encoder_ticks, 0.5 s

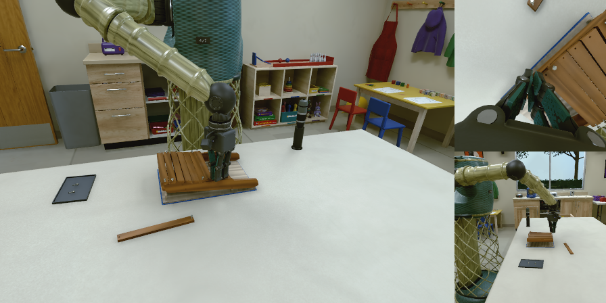R joints 95 16 57 91 96 59 -58, 741 44 83, 0 0 -100, -77 -64 0, 5. Torso joints 743. Base. Camera 1463 4 517, -89 8 -45, 8 100 2
3134,2231,2700,3082,3139,2721,1388,5,743,0,0,2048

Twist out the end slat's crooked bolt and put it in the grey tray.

3129,2226,2717,3071,3134,2736,1033,0,736,0,0,2048
